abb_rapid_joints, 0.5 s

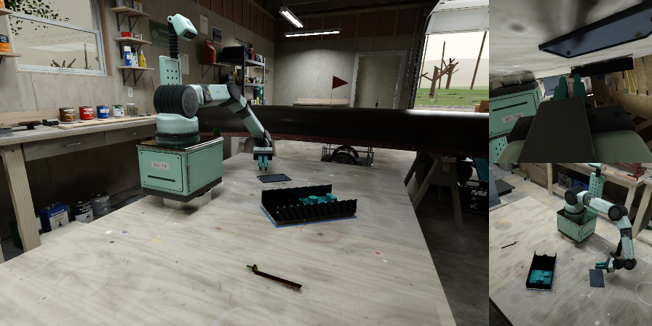R joints -92 81 -23 65 -9 87 -31, 182 366 63, 34 -81 -49, 92 39 0, 15. Camera 613 -800 418, -40 88 -26, 91 42 1
MoveAbsJ [-91.8,81.4,-22.9,65.5,-8.9,87.3,-31.4], vmax, fine, tool0;
g_MoveTo 14.9;

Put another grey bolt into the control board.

MoveAbsJ [-91.3,83.8,-22.4,63.4,-8.7,87.1,-30.7], vmax, fine, tool0;
